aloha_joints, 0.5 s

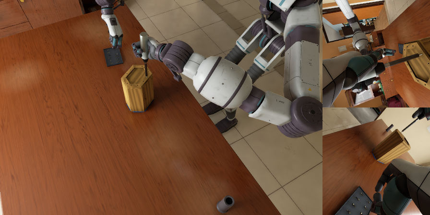R joints 92 64 -70 99 105 -58 -70, 722 -302 106, 25 -2 -97, -1 100 -2, 0, tips 24 46 133, 27 71 135, 9 55 92. L joints 99 53 -66 114 -78 34 82, 751 32 335, 80 -46 -40, 51 86 3, 0, tips 83 -118 97, 31 -50 97, 8 -43 81. Torso joints 414. Base. Camera 962 710 1008, -26 -49 -83, -89 46 1
[1.724, 0.924, -1.145, 1.986, -1.357, 0.588, 1.432, 0.00, 0.083, -0.118, 0.097, 0.031, -0.050, 0.097, 0.008, -0.043, 0.081, 1.611, 1.111, -1.224, 1.720, 1.828, -1.021, -1.228, 0.00, 0.024, 0.046, 0.133, 0.027, 0.071, 0.135, 0.009, 0.055, 0.092, 0.414, 0.000, 0.000, 0.000]

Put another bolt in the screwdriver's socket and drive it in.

[1.727, 0.923, -1.148, 1.988, -1.362, 0.590, 1.442, 0.00, 0.083, -0.118, 0.098, 0.031, -0.050, 0.091, 0.008, -0.047, 0.074, 1.570, 1.071, -1.249, 1.550, 1.935, -1.134, -1.405, 0.00, 0.024, 0.046, 0.133, 0.027, 0.071, 0.135, 0.009, 0.055, 0.093, 0.414, 0.000, 0.000, 0.000]
